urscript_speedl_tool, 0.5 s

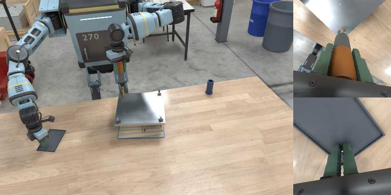R -567 912 784, 0 100 0, 79 0 -61, 6. L -161 639 1039, 0 100 0, -84 0 -54, 34. Base. Camera 927, -2 62 78, 100 4 0

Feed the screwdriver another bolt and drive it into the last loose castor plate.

speedl(in_tool([0.019, -0.001, 0.000, 0.00, 0.00, 0.00]), a=5) # right
rq_move(255) # right
speedl(in_tool([0.000, 0.002, 0.000, 0.00, 0.00, 0.00]), a=5) # left
rq_move(253) # left
set_base([0.000, 0.000, 0.000])
